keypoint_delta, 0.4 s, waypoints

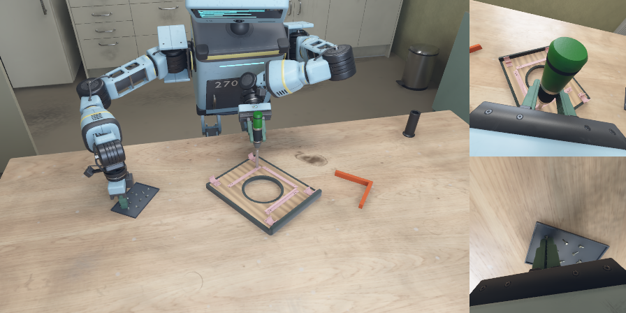R -374 861 888, 0 100 0, -18 0 98, 2. L 70 718 1052, 9 57 -82, -100 1 -10, 31. Base. Camera 876, -1 60 80, 100 1 0

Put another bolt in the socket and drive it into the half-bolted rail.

R500498501499500504501500495 L501500501531500502469501496 B500500500
